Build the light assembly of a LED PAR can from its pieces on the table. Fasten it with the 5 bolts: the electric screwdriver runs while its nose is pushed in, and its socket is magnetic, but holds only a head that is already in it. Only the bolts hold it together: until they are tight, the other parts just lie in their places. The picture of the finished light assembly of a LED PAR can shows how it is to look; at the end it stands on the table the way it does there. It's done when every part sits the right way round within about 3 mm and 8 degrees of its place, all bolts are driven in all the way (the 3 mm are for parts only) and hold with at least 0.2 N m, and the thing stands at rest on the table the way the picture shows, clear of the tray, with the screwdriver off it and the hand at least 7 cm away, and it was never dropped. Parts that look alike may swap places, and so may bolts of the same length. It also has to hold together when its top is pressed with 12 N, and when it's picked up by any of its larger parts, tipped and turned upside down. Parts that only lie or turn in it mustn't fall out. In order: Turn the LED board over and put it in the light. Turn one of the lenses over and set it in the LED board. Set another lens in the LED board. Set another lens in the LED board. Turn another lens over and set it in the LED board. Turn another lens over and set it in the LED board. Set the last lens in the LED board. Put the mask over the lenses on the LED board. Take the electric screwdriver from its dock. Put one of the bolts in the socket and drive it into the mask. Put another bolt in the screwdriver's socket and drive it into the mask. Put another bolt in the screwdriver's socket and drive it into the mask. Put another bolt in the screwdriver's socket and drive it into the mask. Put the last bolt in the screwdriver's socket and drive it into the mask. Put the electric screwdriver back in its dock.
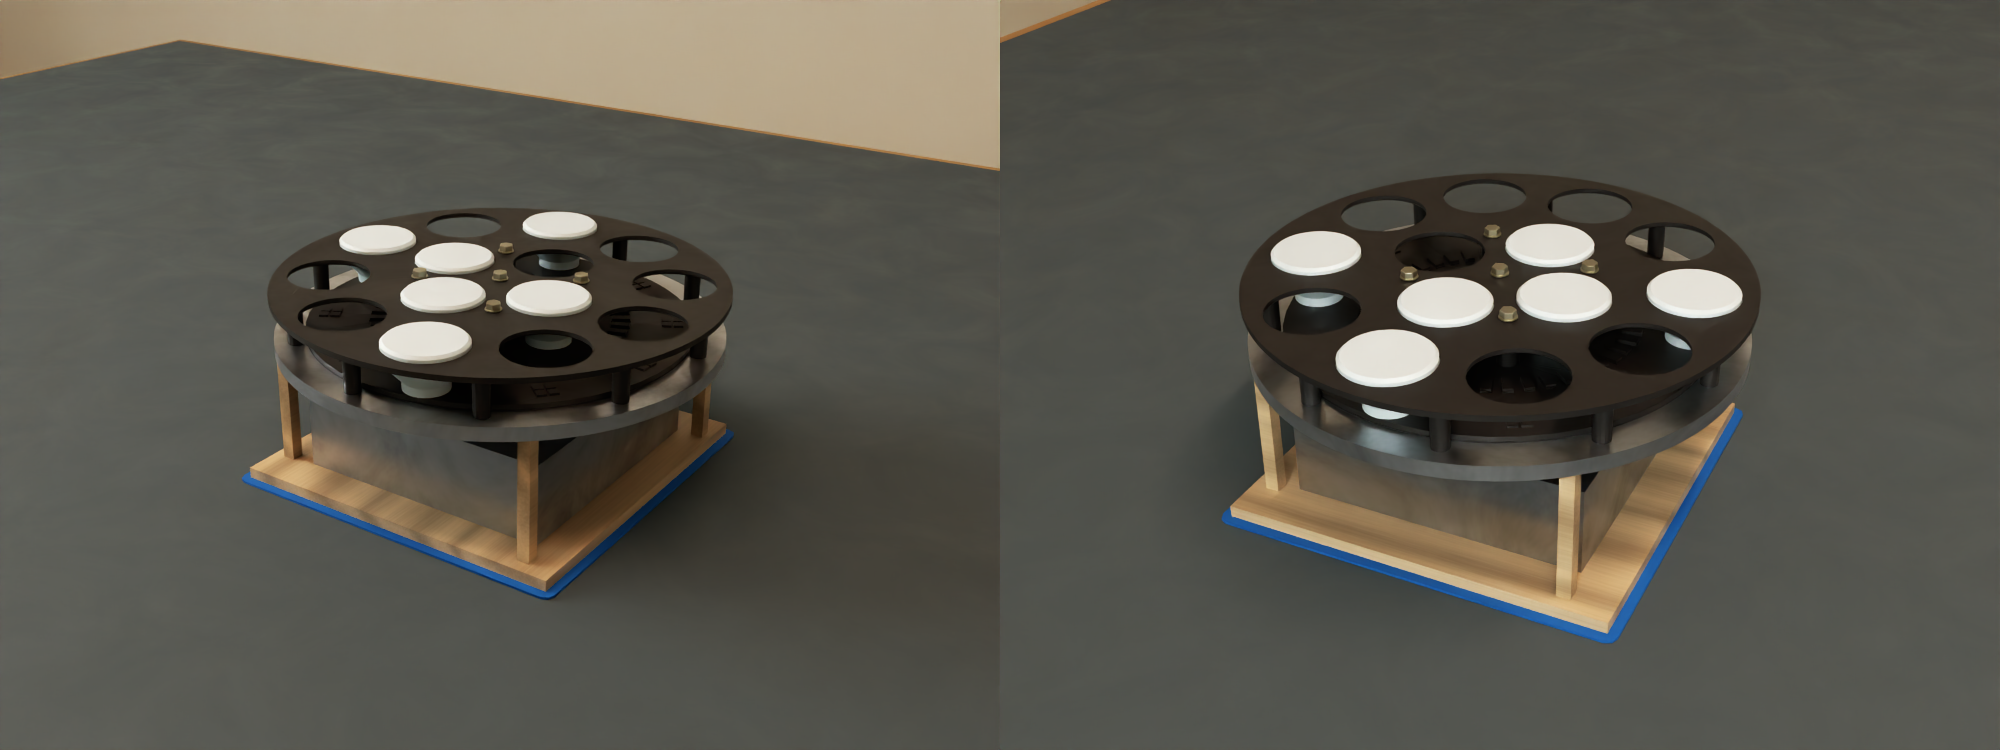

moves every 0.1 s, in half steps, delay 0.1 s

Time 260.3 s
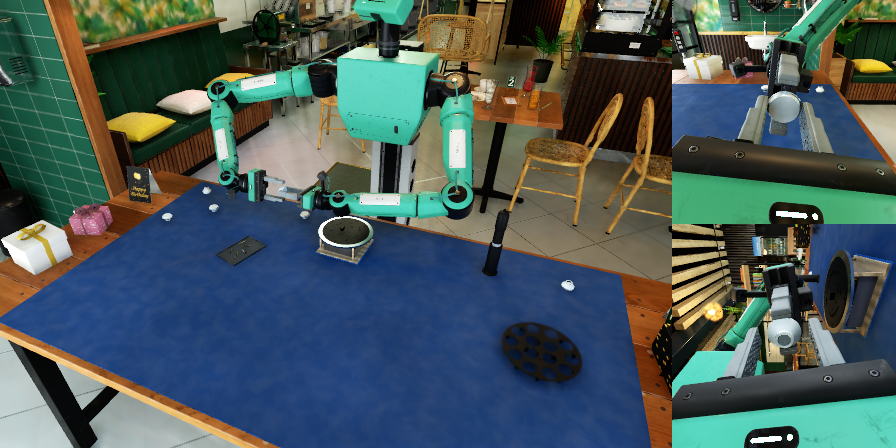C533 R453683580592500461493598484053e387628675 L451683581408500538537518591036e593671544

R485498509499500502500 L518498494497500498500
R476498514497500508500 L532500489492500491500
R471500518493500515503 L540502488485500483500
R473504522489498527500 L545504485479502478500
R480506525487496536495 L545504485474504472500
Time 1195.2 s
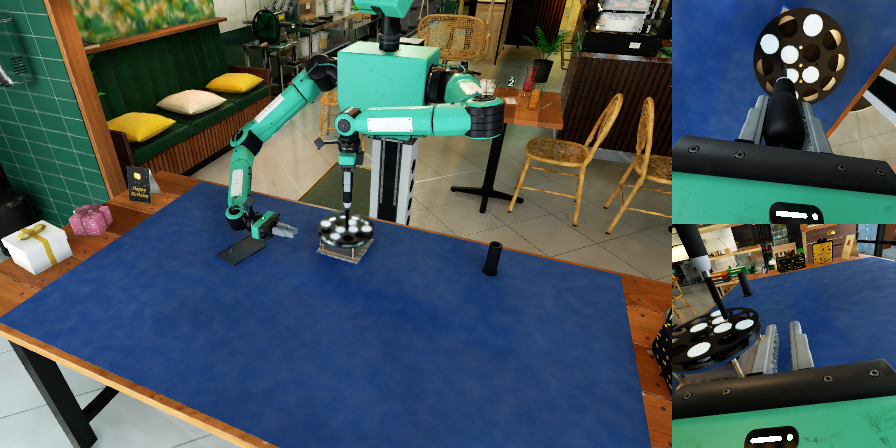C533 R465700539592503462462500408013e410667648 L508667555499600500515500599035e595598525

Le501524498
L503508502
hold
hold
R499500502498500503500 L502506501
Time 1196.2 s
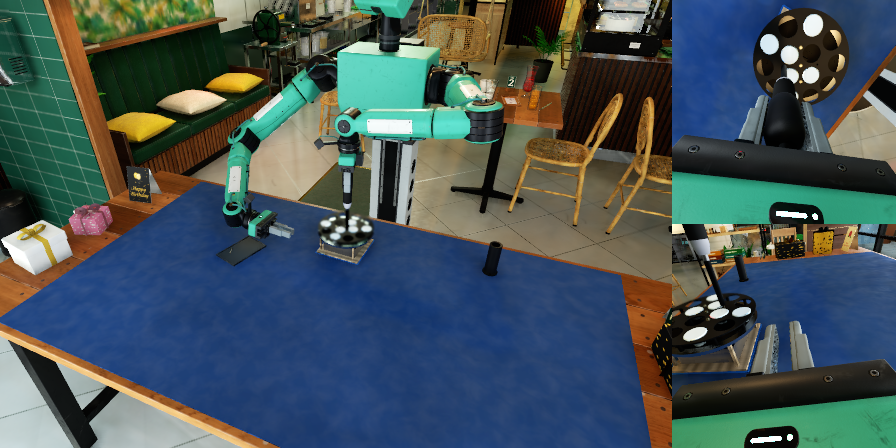C533 R460701541591516462465485408013e406662650 L508667555499600500515500599035e595600524

R456512513478490547500
R456512511478488547500 L502508501502500501500
R457514512479484545500
R457514512479482545500
R454514512479480545500 L503508502
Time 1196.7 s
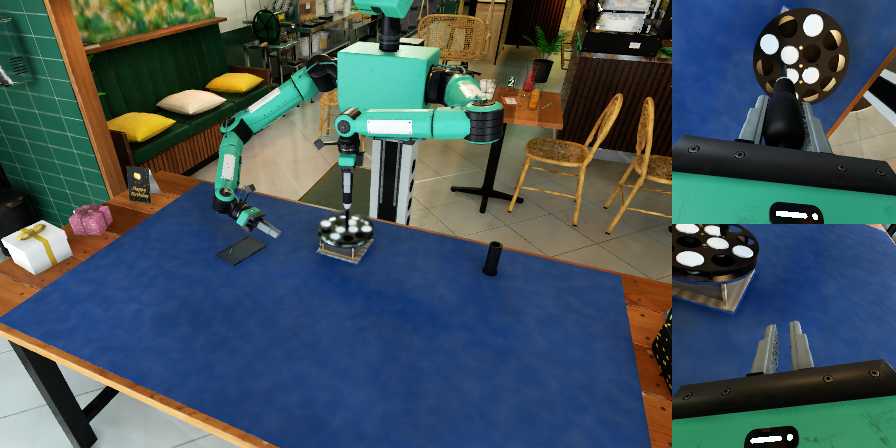C533 R448705544583545466488455411013e400653652 L508668555500600500515500599035e595600524

R454514512482478545500
R453514511485476544500e486466489
R453514511485474544500
R454516512486472543500
R456516513488470541500 L502508501
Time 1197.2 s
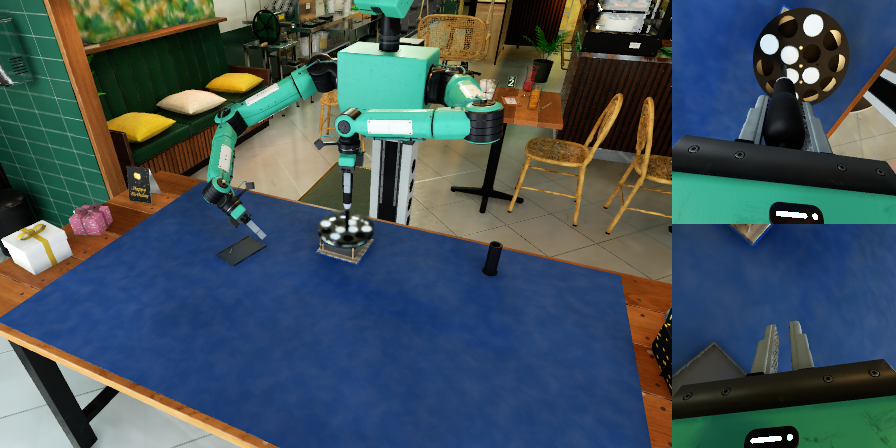C533 R437709546568568472523444420013e397647652 L508668555499600500515500599035e595600524

R456514513490468541500
R456516513493468541500 L503508502
R456518513494468539500
R454518512494466539500
R453518511497462539500
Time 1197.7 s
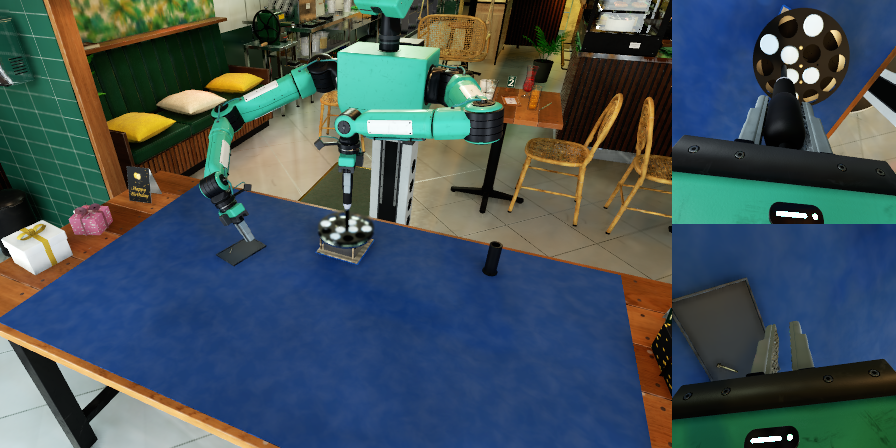C533 R424714550546587482563454438013e395641650 L508668555499600500515500599035e595601524

R451516510500462538500 L502508501
R453520511501462537500
R457524512504460537500 L503508502
R463526511507462533500
R467524509506464531500 L503508502
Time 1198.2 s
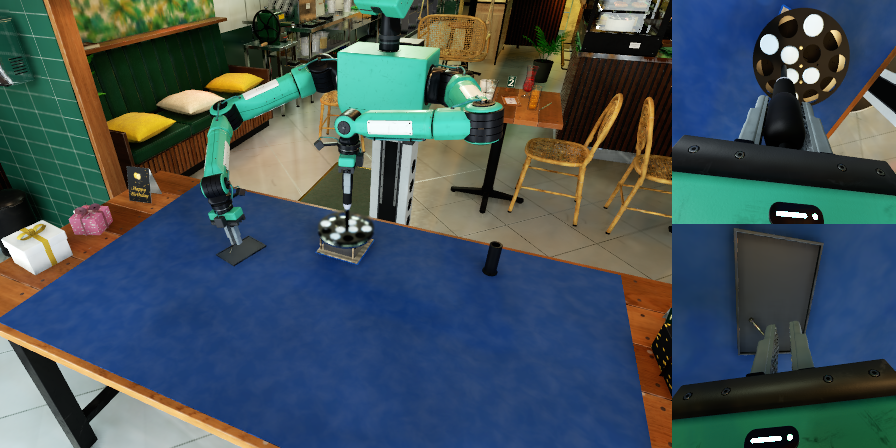C533 R411721553516599494594483470013e395638644 L508668555499600500515500599035e595601524

R475522508506470525500
R485516506505480517500
R493506502503490510500 L502508501
R499500502502496504500
L503508502
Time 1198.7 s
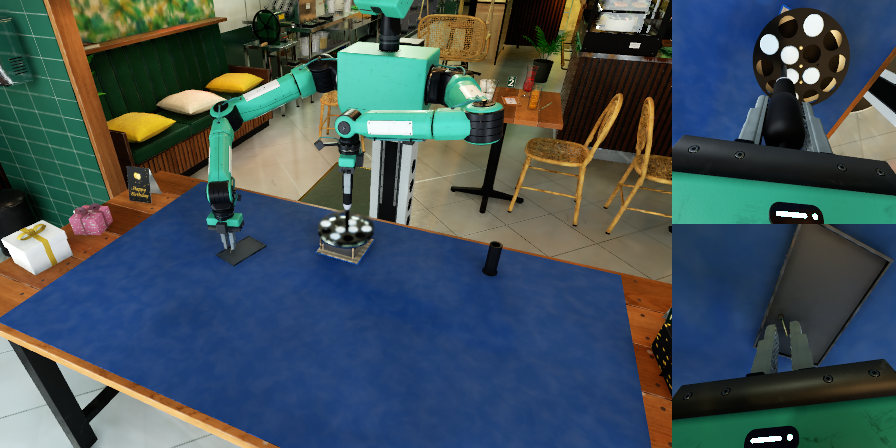C533 R405725554500600499599500488013e396638642 L508668555499600500515500599035e595601524

hold
hold
L502508501
R503498500
hold
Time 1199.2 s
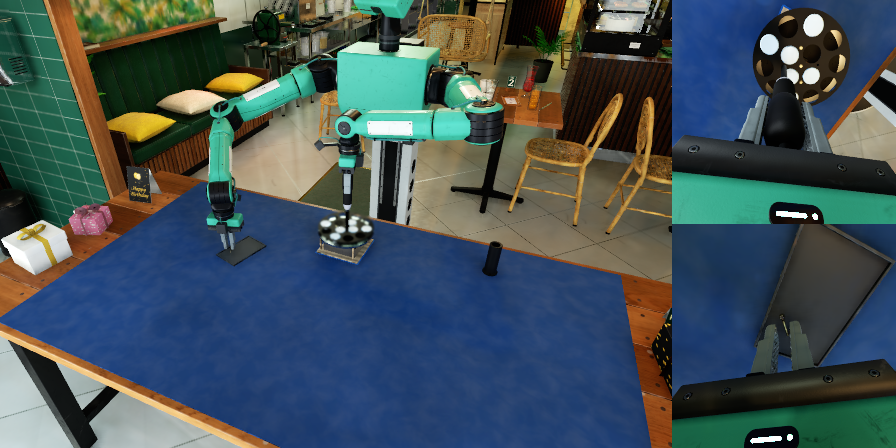C533 R405725554500600500599500489013e396638641 L508668555499600500515500599035e595601524

L503508502
hold
L503508502
hold
hold
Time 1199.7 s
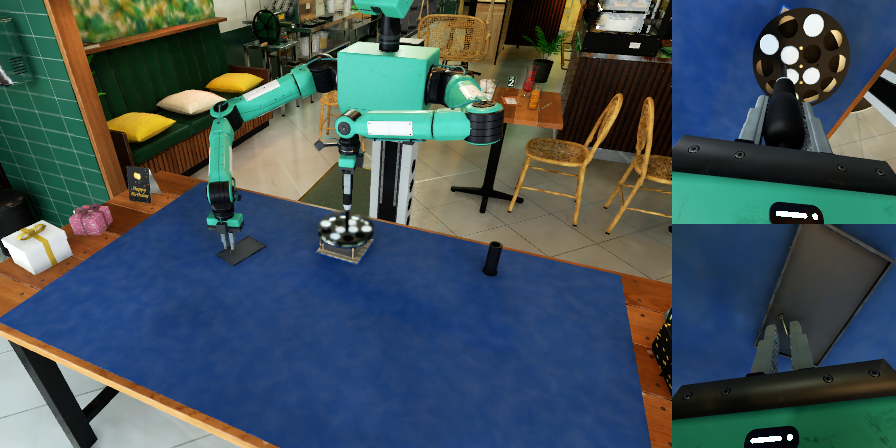C533 R405725554500600500599500489013e396638641 L508669555499600500515500599035e595601524

L502510501
hold
hold
L503508502
hold
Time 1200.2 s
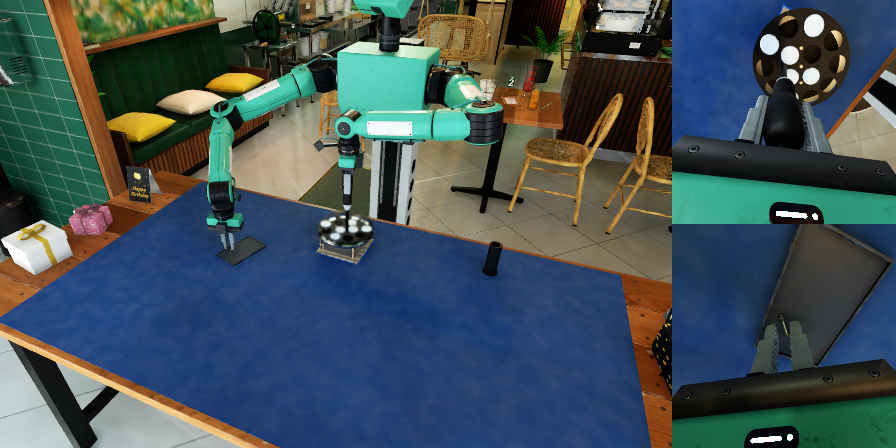C533 R405725554500600500599500488013e396638641 L508669555499600500515500599035e595601524

hold
hold
hold
hold
hold
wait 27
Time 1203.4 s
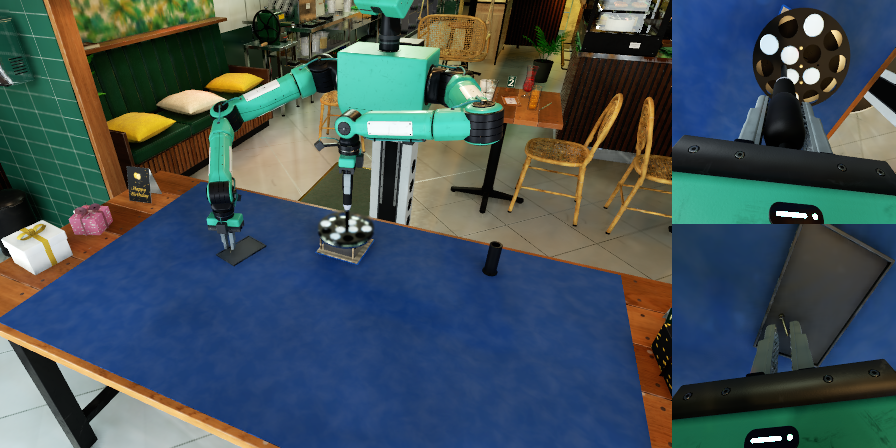C533 R405725554500600500599500488013e396638641 L508669555499600500515500599035e595601524

hold
hold
hold
hold
hold
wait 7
